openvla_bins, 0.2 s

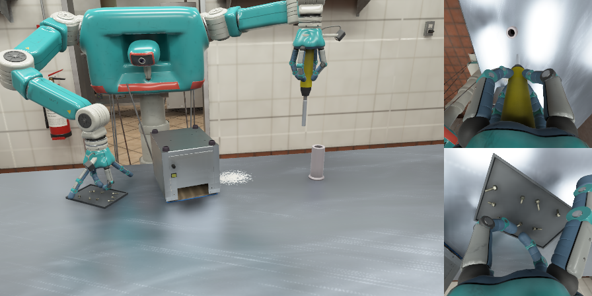R -348 118 1047, 2 94 33, -75 -20 63, 8, tips 0 -11 112, 96 0 108, 0 10 111, -96 0 109. L 234 -198 987, 2 94 34, 79 19 -58, 25, tips 0 18 122, 19 0 123, 0 -20 123, -20 0 123. Base. Camera 1229, -2 -94 -33

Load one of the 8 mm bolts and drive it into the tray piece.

128 129 128 128 128 128 17 128 128 128 128 128 128 128 128 128 128 128 128 128 128 128 128 128 128 21 128 128 128 128 127 129 128 128 127 128 127 128 128 128 128
